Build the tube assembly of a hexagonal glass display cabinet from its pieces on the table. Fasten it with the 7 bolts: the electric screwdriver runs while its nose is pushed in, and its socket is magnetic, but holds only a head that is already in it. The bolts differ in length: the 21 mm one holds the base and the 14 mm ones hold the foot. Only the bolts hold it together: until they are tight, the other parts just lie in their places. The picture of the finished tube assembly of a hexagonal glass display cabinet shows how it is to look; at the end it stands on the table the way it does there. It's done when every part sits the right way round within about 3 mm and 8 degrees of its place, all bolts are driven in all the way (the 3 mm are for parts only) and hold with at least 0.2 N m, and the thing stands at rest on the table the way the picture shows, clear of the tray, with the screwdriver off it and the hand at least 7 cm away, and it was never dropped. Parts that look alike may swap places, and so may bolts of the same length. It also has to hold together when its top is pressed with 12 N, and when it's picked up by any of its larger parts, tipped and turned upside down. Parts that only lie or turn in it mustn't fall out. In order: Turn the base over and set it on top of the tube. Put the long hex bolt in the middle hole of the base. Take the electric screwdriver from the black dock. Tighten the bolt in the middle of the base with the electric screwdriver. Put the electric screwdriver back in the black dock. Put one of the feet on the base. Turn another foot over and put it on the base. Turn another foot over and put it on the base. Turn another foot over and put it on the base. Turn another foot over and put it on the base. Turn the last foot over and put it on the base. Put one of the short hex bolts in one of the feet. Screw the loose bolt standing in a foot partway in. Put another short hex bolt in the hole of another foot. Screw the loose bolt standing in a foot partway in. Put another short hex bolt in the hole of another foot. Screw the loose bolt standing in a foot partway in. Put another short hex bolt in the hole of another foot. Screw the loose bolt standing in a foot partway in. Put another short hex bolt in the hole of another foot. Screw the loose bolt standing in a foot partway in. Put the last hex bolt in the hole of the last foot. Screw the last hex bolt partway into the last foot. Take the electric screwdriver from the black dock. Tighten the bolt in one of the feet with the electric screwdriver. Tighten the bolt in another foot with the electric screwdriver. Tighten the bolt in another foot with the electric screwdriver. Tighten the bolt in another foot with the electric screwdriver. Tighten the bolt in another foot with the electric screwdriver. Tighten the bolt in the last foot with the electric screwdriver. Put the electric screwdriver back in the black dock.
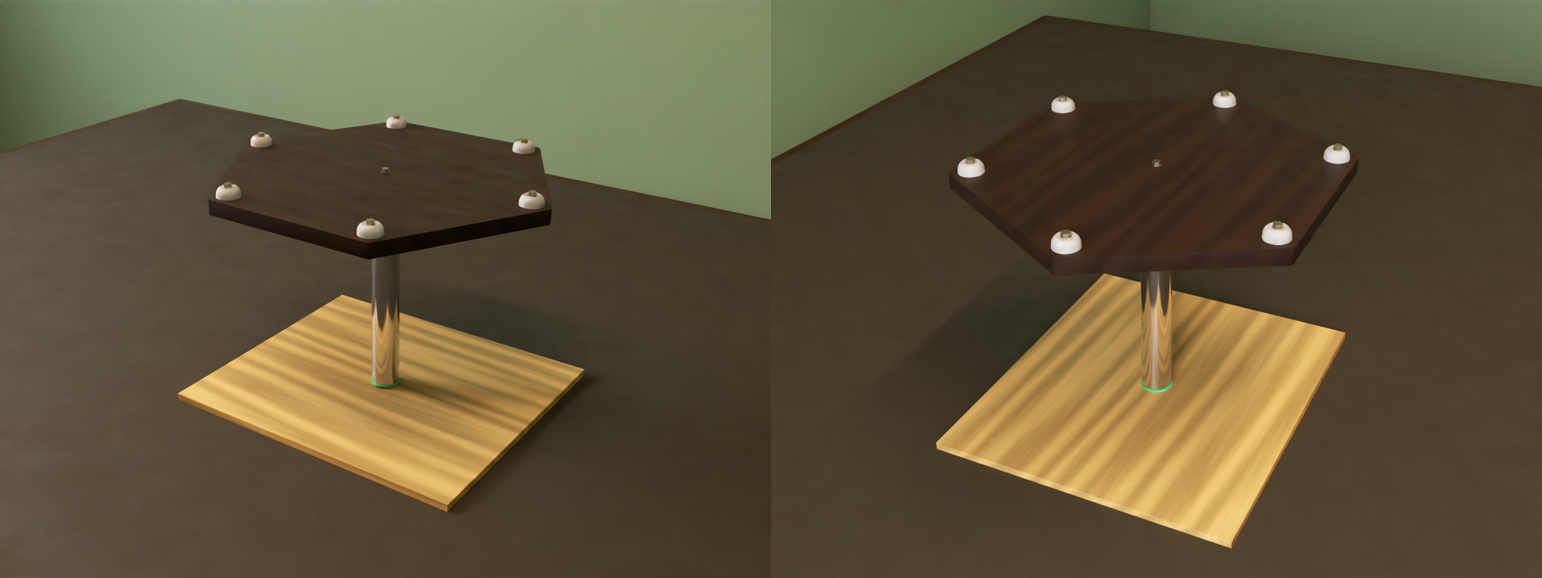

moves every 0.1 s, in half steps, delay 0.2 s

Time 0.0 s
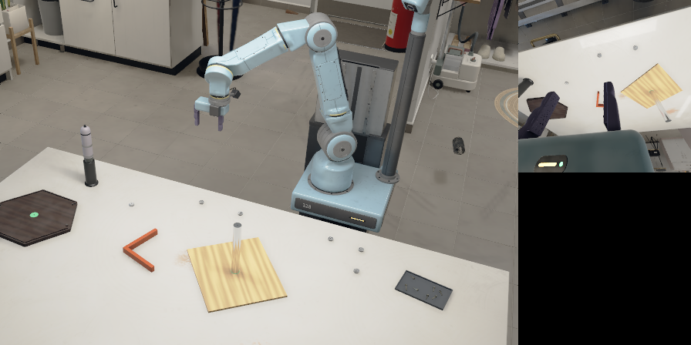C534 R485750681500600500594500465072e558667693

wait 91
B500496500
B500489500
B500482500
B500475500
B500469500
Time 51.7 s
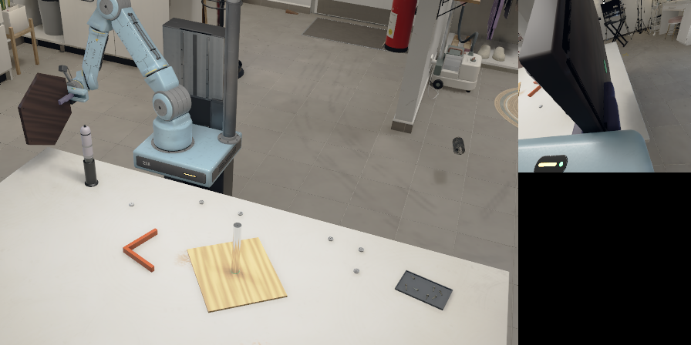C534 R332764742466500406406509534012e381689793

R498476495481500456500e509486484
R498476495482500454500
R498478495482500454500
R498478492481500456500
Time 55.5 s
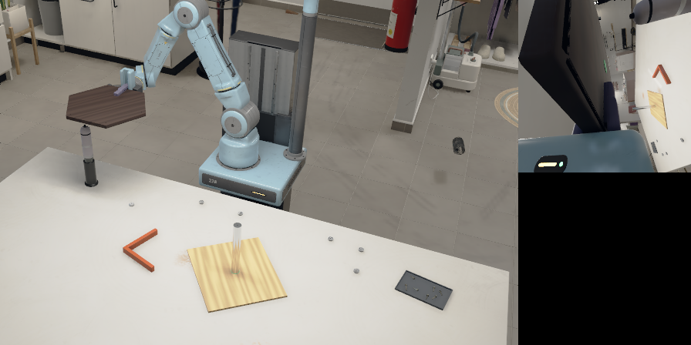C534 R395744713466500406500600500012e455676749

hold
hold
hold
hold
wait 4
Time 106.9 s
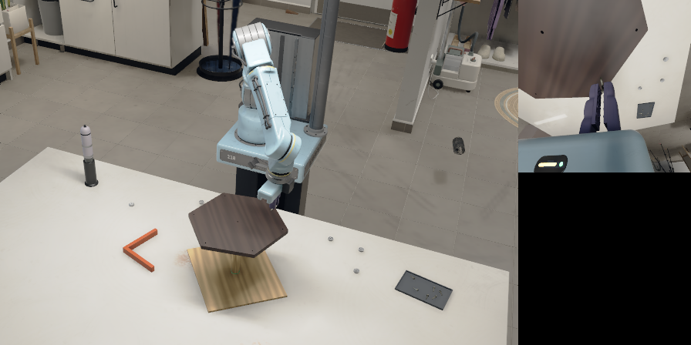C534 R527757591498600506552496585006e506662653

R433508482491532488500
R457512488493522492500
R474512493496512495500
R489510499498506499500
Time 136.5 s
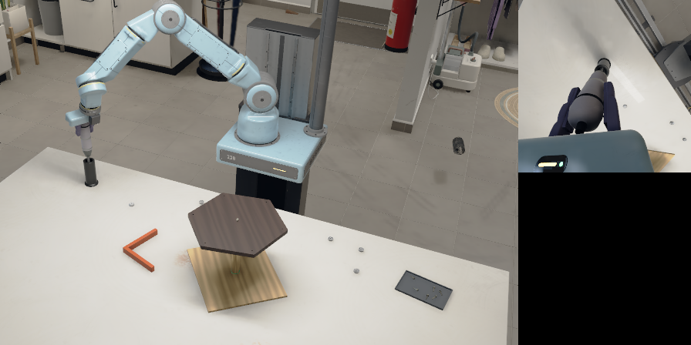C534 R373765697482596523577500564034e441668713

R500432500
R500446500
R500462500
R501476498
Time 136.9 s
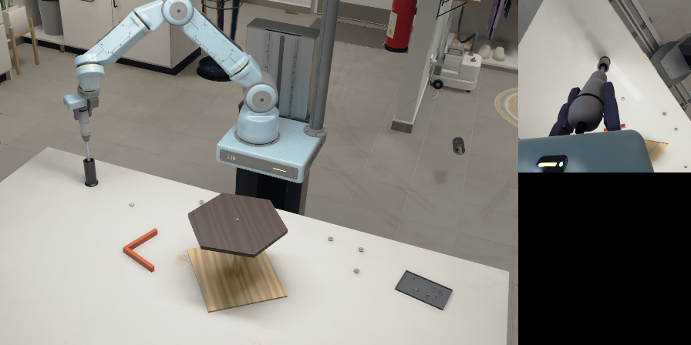C534 R374751697482596522577500564034e447662714

R505482496
R519484485500504500500
R537480470500510500500e518484492
R554480454500514500500
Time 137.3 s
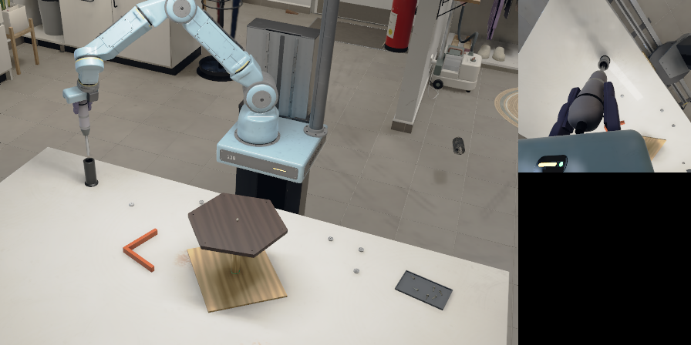C534 R374746697482596523577500563034e449659715

R567480443500518500500
R576482434498520499500
R580482432500520500500
R582482433500520500500
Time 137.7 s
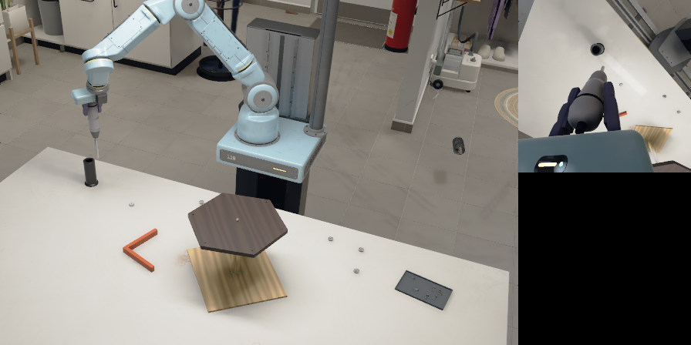C534 R387742686485596525584499554034e455655711

R582482433500522500500
R580480432500522500500
R580482432500520500500
R581484430500520500500
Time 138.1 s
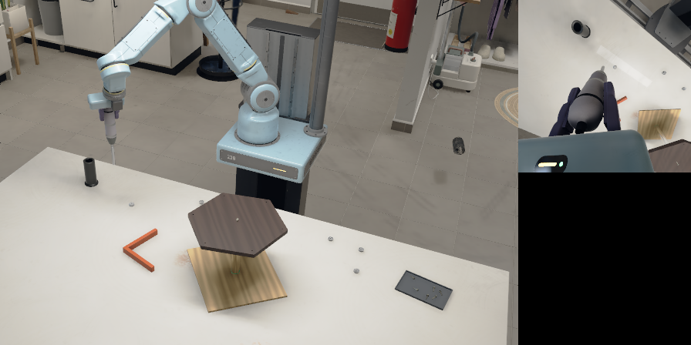C534 R404738671489596527592499540034e464650703

R579486434500520500500
R579484434498522499500
R577484433500520500500
R578484431500520500500
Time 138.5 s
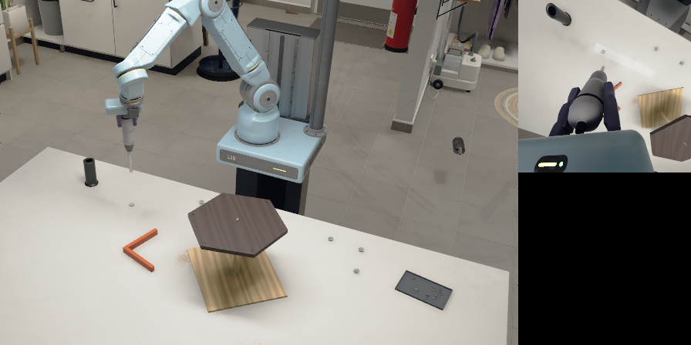C534 R421735656493596528597500525034e472648697

R580484432500520500500
R582484433500522500500e517502473
R579484434500520500500
R577486433500520500500
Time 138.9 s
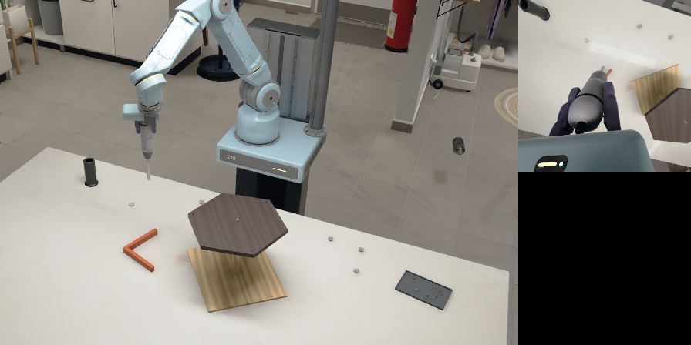C534 R439732641498596529600500510034e477647690

R578486431500522500500
R579484434500522500500
R579484434498520499500
R580484432498520499500
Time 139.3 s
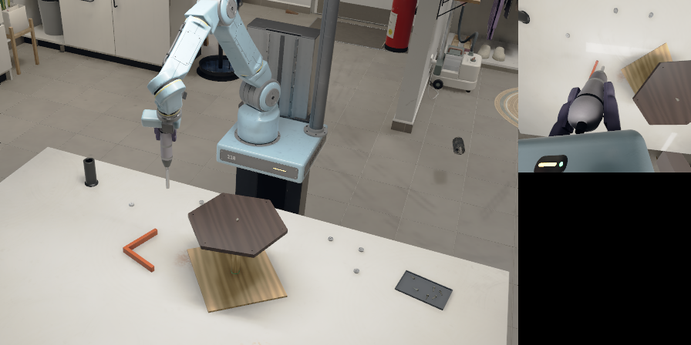C534 R456729626502596529600500493034e481649683

R580484432500520500500
R582484433500520500500
R579486434500520500500
R579484434500522500500
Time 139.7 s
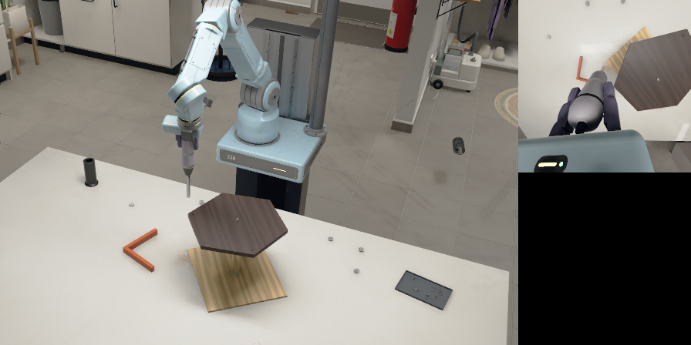C534 R473726611507596528598499478034e486652674

R580484432500522500500
R580484432500520500500
R576486434500520500500
R569490440500518500500
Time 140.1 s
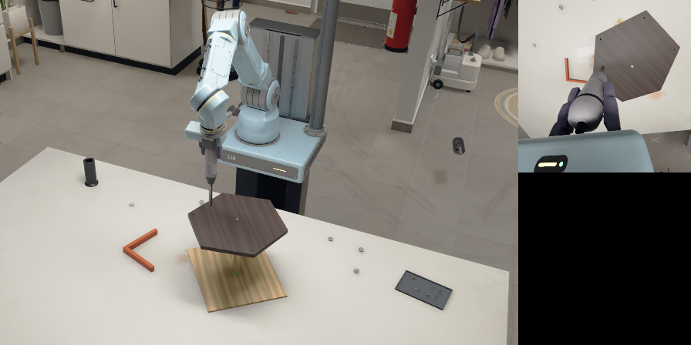C534 R491723596511596527593499463034e492657663

R562494449498516499500
R541500466498510499500
R522504480500506500500
R509502491
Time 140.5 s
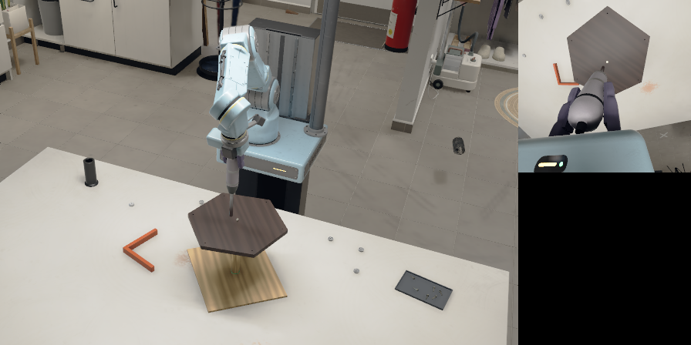C534 R505721584515596525587499451034e499664653

hold
R500498500
hold
hold
hold
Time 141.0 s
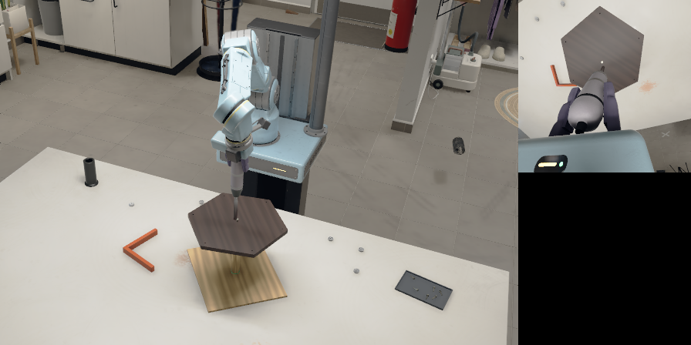C534 R507722582515596525586499450034e500666651

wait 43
R501498503
hold
R502498505
R502500508
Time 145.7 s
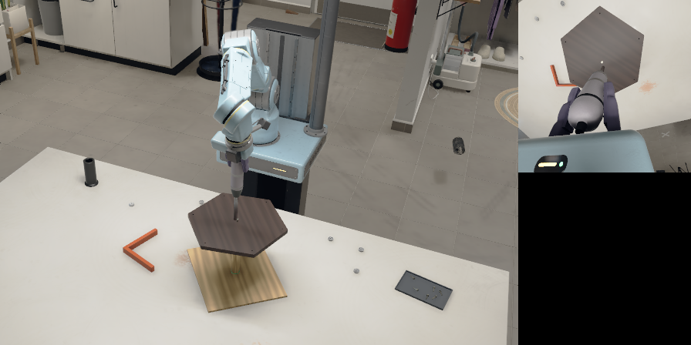C534 R507722582515596525587499450034e500666651

R503500511
R503502511
R504502509
R504500509e493494508
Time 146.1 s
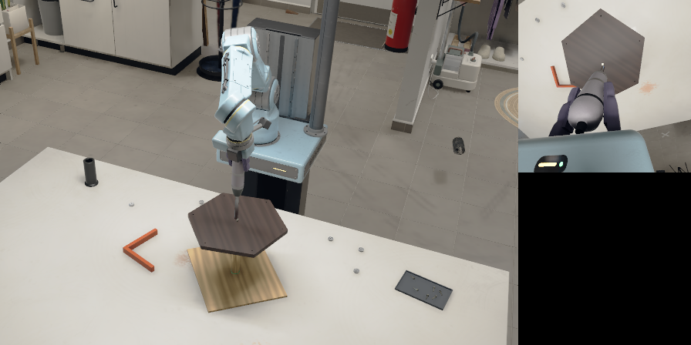C534 R507722584515596525587499450034e500664652

R502502508
R500504504
R502506501
R500506500
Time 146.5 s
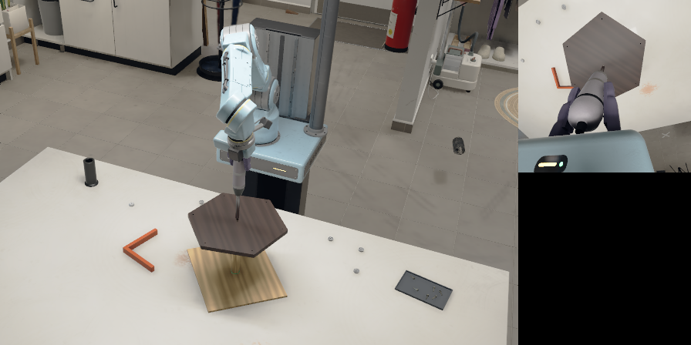C534 R508724586515596525587499450034e499663654

R500506500
R500506500
R500498500
hold
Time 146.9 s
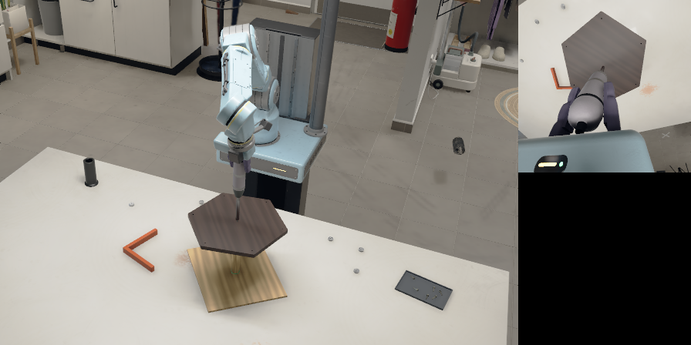C534 R508725586515596525587499450034e499663654

hold
hold
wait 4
R501500503
R501504503
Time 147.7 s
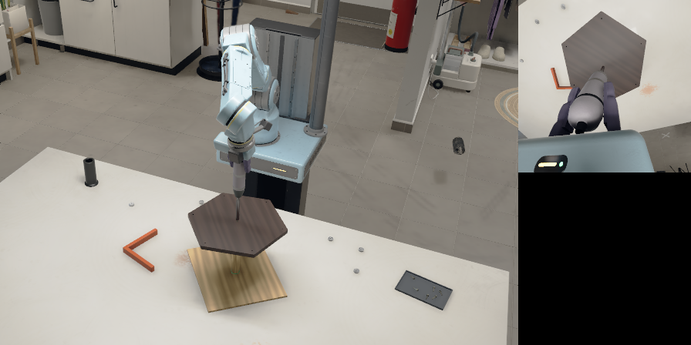C534 R508725586515596525587499450034e499663653

R501508503
R502510501
hold
hold
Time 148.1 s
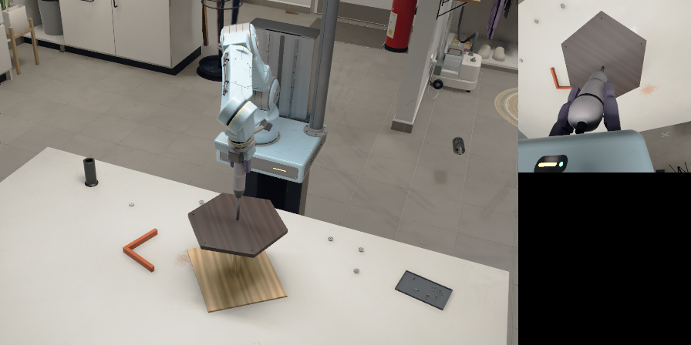C534 R508725586515596524587499450034e499663654

hold
R499508502
hold
hold
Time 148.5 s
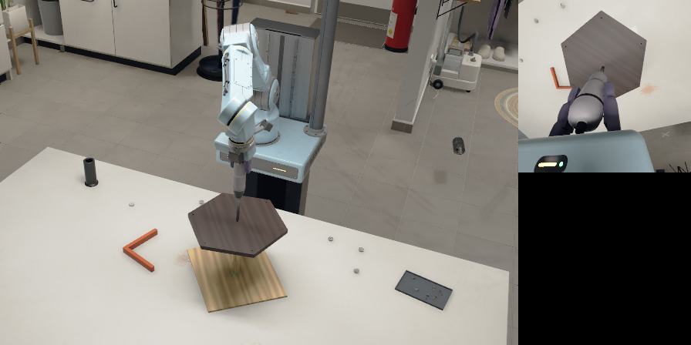C534 R509725586515596524587499450034e499663654

hold
hold
hold
R500508500
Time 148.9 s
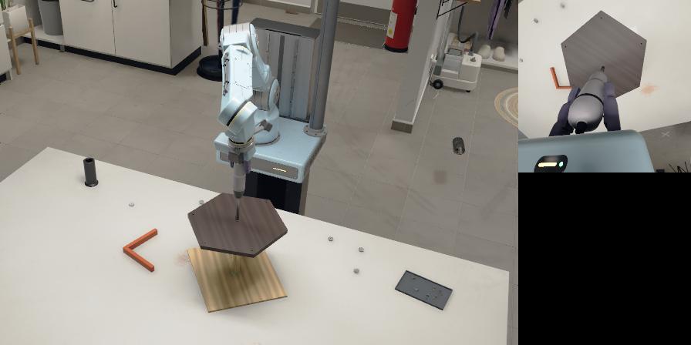C534 R508725586515596524587499450034e499663654

hold
hold
R502508501
hold
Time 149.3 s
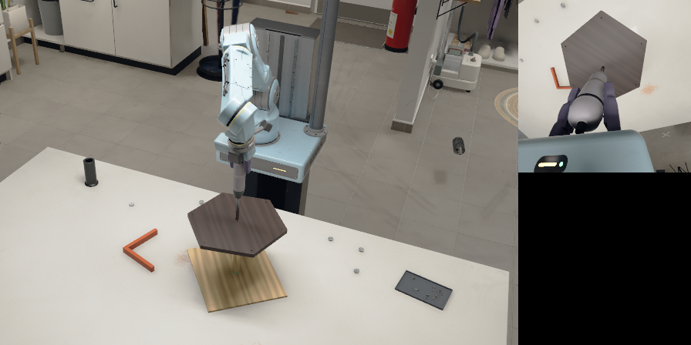C534 R508726586514596524587500450034e499663654

hold
hold
hold
hold
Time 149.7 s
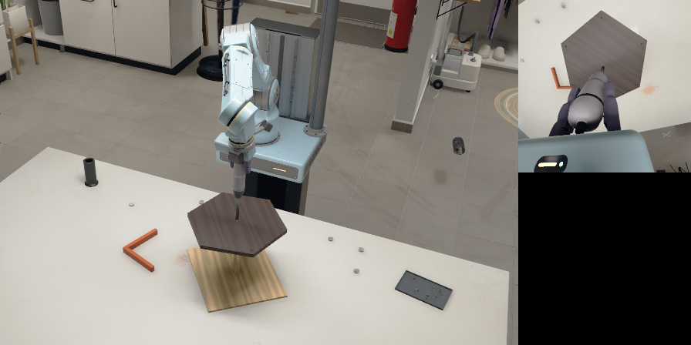C534 R508726586514596525587500450034e499663654

hold
hold
hold
R501508498
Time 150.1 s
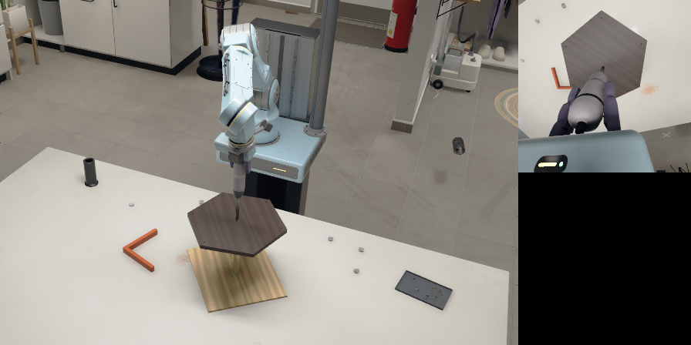C534 R508726586514596525587500450034e499663654

hold
hold
hold
hold
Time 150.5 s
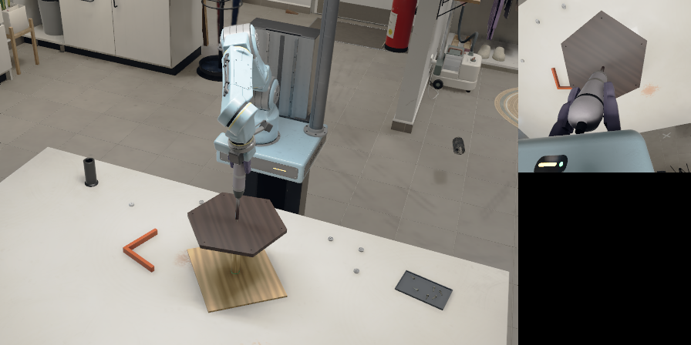C534 R508726586514596525587500450034e499663653

hold
hold
hold
hold
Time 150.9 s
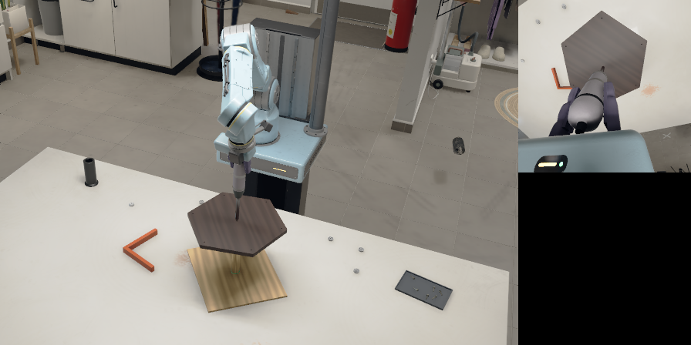C534 R508726586514596525587500450034e499663653

hold
R501508498
Re541492500
hold
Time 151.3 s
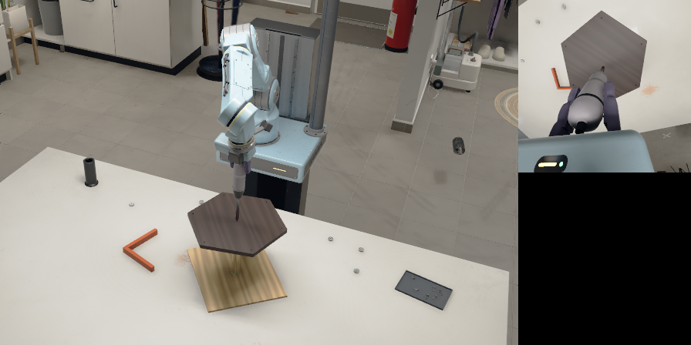C534 R508726586514596525587500450034e499663653

hold
hold
hold
hold
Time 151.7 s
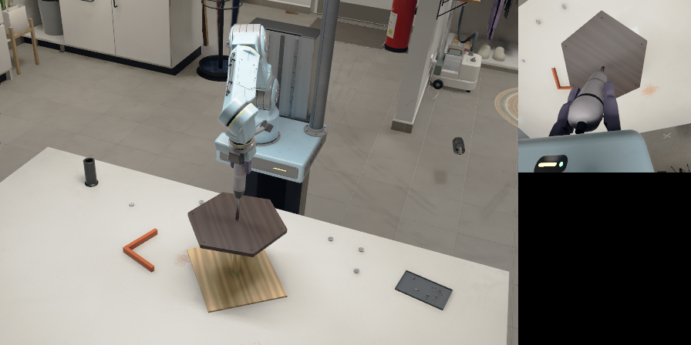C534 R508726586514596525586500450034e505662653

hold
hold
hold
hold
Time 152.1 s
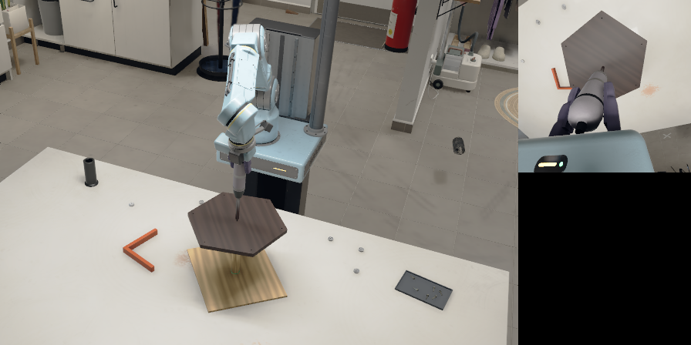C534 R508726586514596525586500450034e505662653

hold
hold
hold
hold
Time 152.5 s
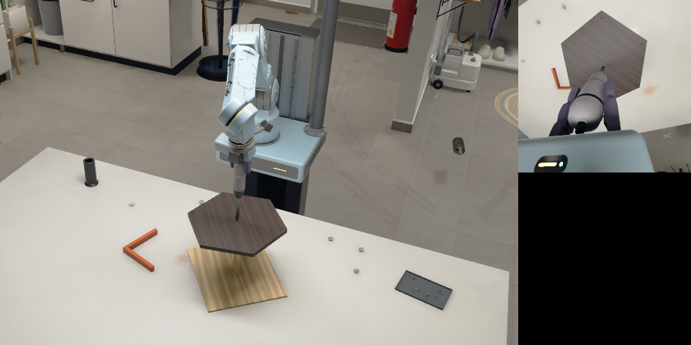C534 R508726586514596525586500450034e505662653

hold
hold
hold
hold
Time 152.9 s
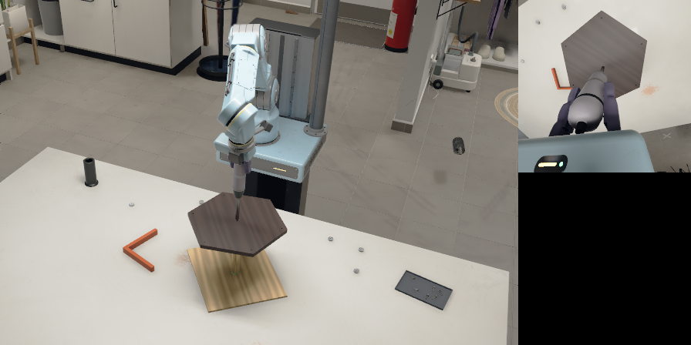C534 R508726586514596525586500450034e505662653

hold
hold
hold
hold
